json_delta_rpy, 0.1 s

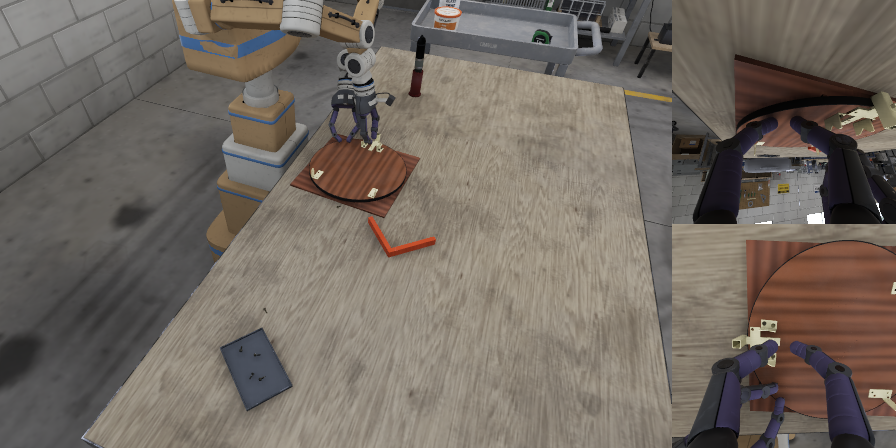R 460 -133 74, 21 -1 -98, -9 -100 -1, 13, tips 0 -15 146, 0 15 146. L 364 -112 34, 20 -62 -76, 95 30 1, 13, tips 0 15 146, 0 -15 146. Base. Camera 762 -1204 824, -25 65 -71, 93 37 1

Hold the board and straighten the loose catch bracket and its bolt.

{"right": {"grip": 0.11}, "left": {"grip": 0.16, "thumb": {"thumb_x": 0.0, "thumb_y": 1.1, "thumb_z": 0.4}, "index": {"index_x": 0.0, "index_y": -1.6, "index_z": 0.1}}}
